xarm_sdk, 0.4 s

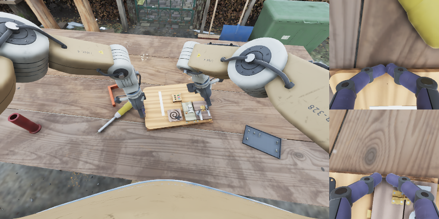R 491 -205 38, 6 -38 -92, -98 -18 0, 6, tips 0 -12 146, 0 11 147. L 438 100 18, 1 -12 -99, 99 17 -1, 0, tips 0 10 146, 0 -5 144. Base. Head 0 57. Camera 93 2 581, 54 0 -84, 0 -100 0
right.set_servo_cartesian([490.8, -205.3, 38.5, 179.7, -22.6, -79.7])
right.set_gripper_position(37)
right.move_thumb(0.0, -11.5, 145.9)
right.move_index(0.0, 10.6, 146.6)
left.set_servo_cartesian([438.1, 100.1, 18.4, -179.6, 7.0, 99.6])
left.set_gripper_position(0)
left.move_thumb(0.0, 10.4, 145.5)
left.move_index(0.0, -4.8, 143.8)
base.move(0.0, 0.0, 0.0)
head.move(-0.1, 57.0)

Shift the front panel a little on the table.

right.set_servo_cartesian([489.7, -211.1, 35.7, 179.4, -21.9, -79.8])
right.set_gripper_position(68)
right.move_thumb(0.0, -16.6, 148.7)
right.move_index(0.0, 10.3, 146.4)
left.set_servo_cartesian([437.9, 98.1, 18.9, -179.9, 7.6, 99.6])
left.set_gripper_position(29)
left.move_thumb(0.0, 11.2, 145.7)
left.move_index(0.0, -9.9, 146.0)
base.move(0.0, 0.2, 0.0)
